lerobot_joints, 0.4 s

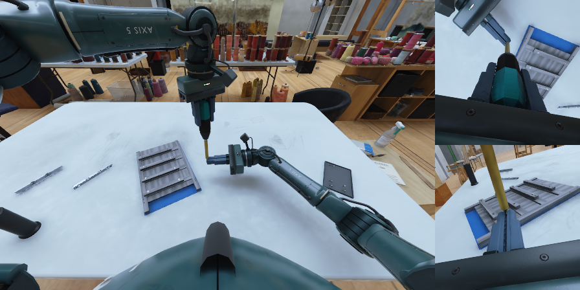R joints 37 25 -48 81 -57 54 -83, 481 29 81, 0 99 -11, 100 0 -1, 1. L joints 117 16 -103 80 -63 90 -84, 481 39 262, 0 0 -100, -57 82 0, 33. Torso joints 315. Base. Head 0 42. Camera 113 0 490, 74 0 -67, 0 -100 0
{"right_j1.pos": 36.8, "right_j2.pos": 25.1, "right_j3.pos": -48.2, "right_j4.pos": 80.9, "right_j5.pos": -56.6, "right_j6.pos": 53.9, "right_j7.pos": -82.8, "right_grip.pos": 1, "left_j1.pos": 117.1, "left_j2.pos": 15.7, "left_j3.pos": -103.2, "left_j4.pos": 80.5, "left_j5.pos": -63.3, "left_j6.pos": 89.6, "left_j7.pos": -83.8, "left_grip.pos": 30, "t1.pos": 315.4, "forward.pos": 0.0, "left.pos": 0.0, "turn_left.pos": 0.0, "pan.pos": 0.1, "tilt.pos": 42.0}

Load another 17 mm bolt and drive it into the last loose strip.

{"right_j1.pos": 34.5, "right_j2.pos": 23.0, "right_j3.pos": -45.4, "right_j4.pos": 78.8, "right_j5.pos": -53.1, "right_j6.pos": 55.7, "right_j7.pos": -88.0, "right_grip.pos": 0, "left_j1.pos": 116.9, "left_j2.pos": 15.8, "left_j3.pos": -103.4, "left_j4.pos": 80.8, "left_j5.pos": -63.5, "left_j6.pos": 89.1, "left_j7.pos": -83.7, "left_grip.pos": 0, "t1.pos": 315.5, "forward.pos": 0.0, "left.pos": 0.0, "turn_left.pos": 0.0, "pan.pos": 0.1, "tilt.pos": 41.9}
